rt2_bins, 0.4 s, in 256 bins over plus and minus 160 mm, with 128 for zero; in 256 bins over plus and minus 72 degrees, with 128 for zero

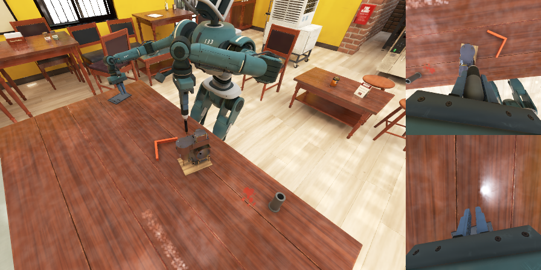R 478 -405 100, -1 29 -96, 97 23 6, 12. L 459 284 353, 2 0 -100, -34 -94 0, 30. Base. Camera 802 780 766, -48 -53 -70, -75 66 1

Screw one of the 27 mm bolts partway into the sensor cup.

0 142 73 97 107 128 133 227 128 128 128 128 128 128 254 128 128 128
